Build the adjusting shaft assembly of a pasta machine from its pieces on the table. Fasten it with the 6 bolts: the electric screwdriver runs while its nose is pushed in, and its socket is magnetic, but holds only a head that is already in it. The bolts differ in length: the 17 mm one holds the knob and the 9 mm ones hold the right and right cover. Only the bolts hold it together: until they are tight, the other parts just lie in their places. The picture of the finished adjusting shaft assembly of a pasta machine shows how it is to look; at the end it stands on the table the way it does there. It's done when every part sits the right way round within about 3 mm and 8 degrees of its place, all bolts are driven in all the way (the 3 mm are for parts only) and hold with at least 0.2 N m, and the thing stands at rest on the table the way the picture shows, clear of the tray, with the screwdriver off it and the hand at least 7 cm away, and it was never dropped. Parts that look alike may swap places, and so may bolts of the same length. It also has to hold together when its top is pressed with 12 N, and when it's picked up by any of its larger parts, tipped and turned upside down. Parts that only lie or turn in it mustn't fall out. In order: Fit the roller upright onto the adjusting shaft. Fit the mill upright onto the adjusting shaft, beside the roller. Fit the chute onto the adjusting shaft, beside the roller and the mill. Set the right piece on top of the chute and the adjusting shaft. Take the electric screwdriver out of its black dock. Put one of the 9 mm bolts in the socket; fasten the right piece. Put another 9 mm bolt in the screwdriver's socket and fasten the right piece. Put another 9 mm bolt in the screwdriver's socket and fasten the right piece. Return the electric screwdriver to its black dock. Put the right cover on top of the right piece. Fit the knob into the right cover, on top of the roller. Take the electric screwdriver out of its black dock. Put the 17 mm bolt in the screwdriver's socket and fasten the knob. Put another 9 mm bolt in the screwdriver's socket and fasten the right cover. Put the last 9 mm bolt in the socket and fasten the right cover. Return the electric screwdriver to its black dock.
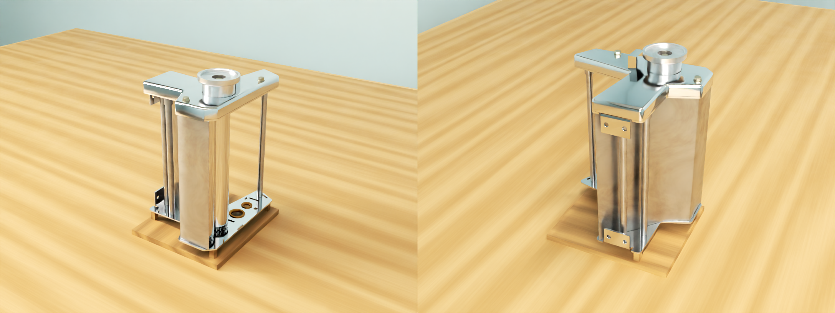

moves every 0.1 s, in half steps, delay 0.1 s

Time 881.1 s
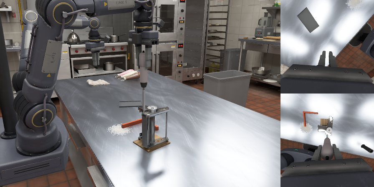C517 R502546480501600500572500430035e440495432 L435567602500600500445501416010e359506583

R502500500
R498500502
R496500502
R494498498
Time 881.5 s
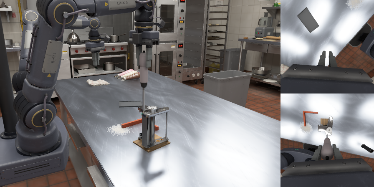C517 R503546481500600500571500430035e441495432 L435567602500600500445501416010e359506583

R496500494
R500498494
R504500496
R504500502
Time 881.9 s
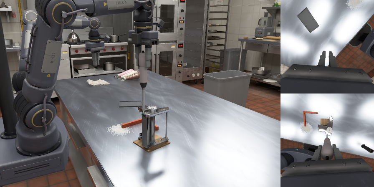C517 R502546480500600501572500430035e440495432 L435567602500600500445501416010e359506583

R498498504
R494496502
hold
R498498496
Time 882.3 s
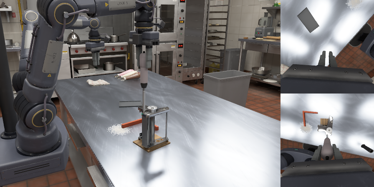C517 R503546481500600500571500430035e441495432 L436567602500600500445501416010e359506583

hold
hold
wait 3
R498500498
R498504498
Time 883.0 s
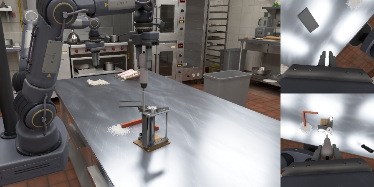C517 R503547480500600500572500430035e441495432 L435567602500600500445501416010e359506583

R498506498
R498508500
R498510500
hold
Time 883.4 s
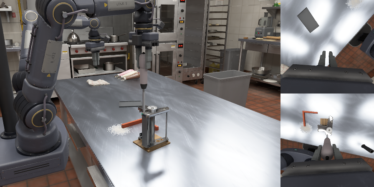C517 R502548480501600500571500430035e441495432 L435567602500600500445501416010e359506583

hold
R500506498
R500508498
hold
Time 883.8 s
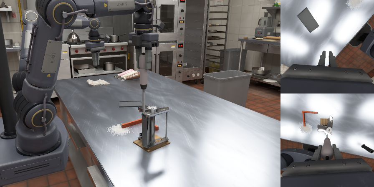C517 R503548480501600500572500430035e441495432 L435567602500600500445501416010e359506583

hold
R498508500
hold
hold
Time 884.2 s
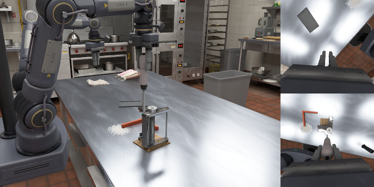C517 R503548480500600500571500430035e441495432 L435567602500600500445501416010e359506583

hold
R498508498
hold
hold
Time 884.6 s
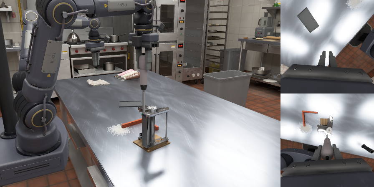C517 R503548480501600500572500430035e441495432 L435567602500600500445501416010e359506583

hold
R500508498
hold
hold
